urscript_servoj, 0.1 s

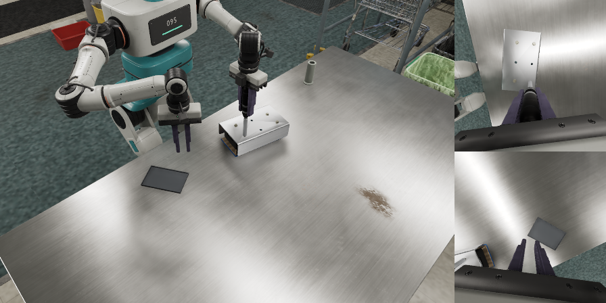R joints 81 53 -74 103 -93 101 -89, 458 -269 912, 0 0 -100, -68 -74 0, 22. L joints 78 -5 -53 62 59 -116 141, 523 -17 957, 1 0 -100, 100 -8 1, 30. Torso joints 318. Base. Camera 1125 -832 1745, -46 54 -70, 76 65 1
servoj([1.4184, 0.9274, -1.2830, 1.7950, -1.6234, 1.7545, -1.5519]) # right
rq_move(210) # right
servoj([1.3700, -0.0896, -0.9203, 1.0736, 1.0232, -2.0224, 2.4525]) # left
rq_move(194) # left
set_torso([0.318])
set_base([0.000, 0.000, 0.0000])

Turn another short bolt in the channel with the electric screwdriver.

servoj([1.4187, 0.9245, -1.2834, 1.7889, -1.6232, 1.7556, -1.5551]) # right
servoj([1.3540, -0.0889, -0.9280, 1.0660, 1.0217, -2.0111, 2.4468]) # left
rq_move(227) # left
